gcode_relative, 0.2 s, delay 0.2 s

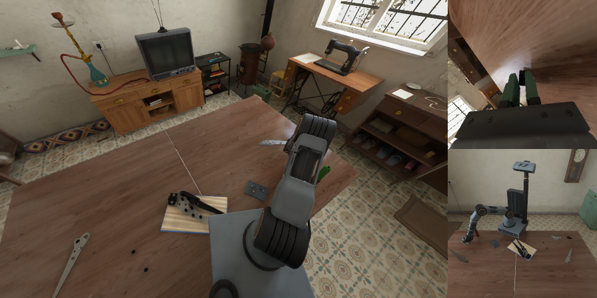R 457 -388 25, 0 -65 -76, -2 76 -65, 14. Base. Camera 15 156 779, 61 -8 -78, -13 -99 0

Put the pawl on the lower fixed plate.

G91 G1 X-0.3 Y4.0 Z0.0
